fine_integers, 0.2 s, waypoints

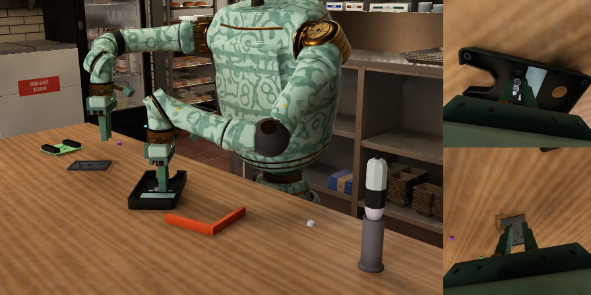R 490 -235 861, 0 0 -100, 70 71 0, 22. L 477 34 775, 1 0 -100, 70 71 0, 15. Base. Camera 1209 1150 1266, -61 -74 -28, -76 64 -2
49002,-23512,86138,11932,29051,-39,2189,47732,3363,77511,11946,28993,30,1510,0,0,0

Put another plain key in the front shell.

49032,-23496,86123,11962,29101,-157,2189,47787,3458,77399,11931,29035,-23,2209,-6,-6,-3
